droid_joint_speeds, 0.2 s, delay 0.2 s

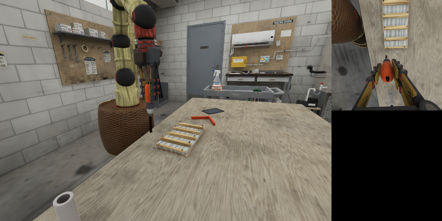R joints 40 -3 23 103 -1 57 55, 397 -305 1023, 0 -1 -100, 100 -8 0, 34. Torso joints 137. Base. Camera 712 -817 1141, -41 86 -29, 91 42 -3

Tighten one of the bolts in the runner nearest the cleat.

[-0.23, -0.11, 0.12, 0.22, 0.00, -0.23, 0.23, 0.82, 0.000, 0.000, 0.000, 0.00]
